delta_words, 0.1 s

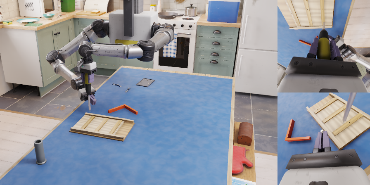R -271 788 1627, 62 43 -66, -73 0 -68, 2. L -280 612 1539, 0 100 1, -86 -1 50, 32. Base. Camera 877, 0 41 91, 100 0 0

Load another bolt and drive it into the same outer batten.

R right 1 down 1 away 1 tipaway 0 close 2 L right 1 away 1 tipaway 0 close 32 B538500497
